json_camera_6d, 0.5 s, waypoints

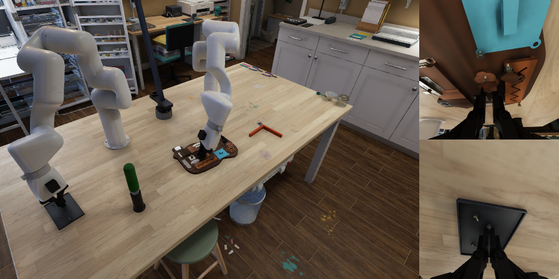R -584 242 938, 15 83 54, 53 -52 66, 2. L -35 64 1156, -38 81 44, 43 58 -69, 11. Camera 826, 2 -78 -63
{"right": {"position": [-0.584, 0.242, 0.938], "rotation": [-0.834, -0.189, 0.519, 0.532, -0.524, 0.665], "gripper": 0.002}, "left": {"position": [-0.035, 0.064, 1.156], "rotation": [0.821, 0.070, 0.567, 0.430, 0.577, -0.694], "gripper": 0.011}}

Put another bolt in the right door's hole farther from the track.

{"right": {"position": [-0.546, 0.204, 0.927], "rotation": [-0.975, 0.220, 0.015, -0.099, -0.498, 0.861], "gripper": 0.000}, "left": {"position": [-0.036, 0.059, 1.152], "rotation": [0.820, 0.071, 0.568, 0.431, 0.577, -0.694], "gripper": 0.011}}
